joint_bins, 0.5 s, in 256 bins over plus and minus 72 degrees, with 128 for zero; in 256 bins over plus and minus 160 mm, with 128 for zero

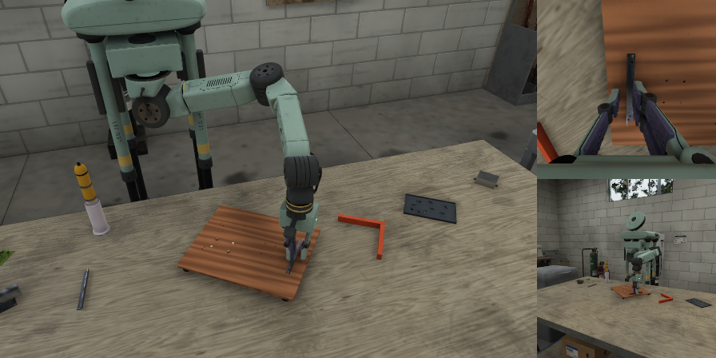R joints -72 104 102 85 75 79 26, 724 291 43, 0 0 -100, -59 -81 0, 20. Torso joints 608. Base. Camera 1391 34 779, -78 22 -58, 28 96 -1

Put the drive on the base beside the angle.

128 130 126 129 126 130 127 17 128 128 128 128
